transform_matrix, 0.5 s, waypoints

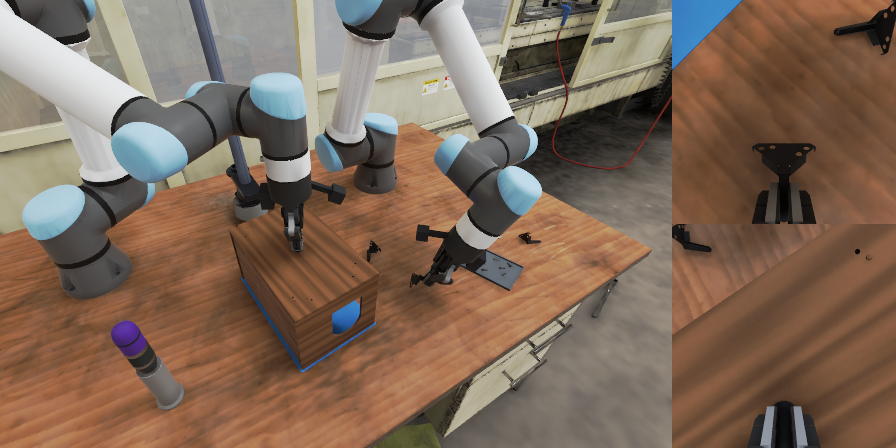R 389 -9 953, 0 1 -100, 89 -46 0, 9. L 516 256 811, -27 -25 -93, -68 73 0, 5. Camera 861 -183 1394, -67 38 -64, 50 87 -2
right matrix: 0.457 0.889 -0.001 0.389 0.889 -0.457 0.006 -0.009 0.005 -0.004 -1.000 0.953; gripper: 0.009
left matrix: -0.677 -0.684 -0.271 0.516 -0.635 0.729 -0.254 0.256 0.371 0.000 -0.929 0.811; gripper: 0.005

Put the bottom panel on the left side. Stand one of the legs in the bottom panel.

right matrix: 0.458 0.889 0.002 0.389 0.889 -0.458 0.007 -0.009 0.007 -0.002 -1.000 0.951; gripper: 0.030
left gripper: 0.000
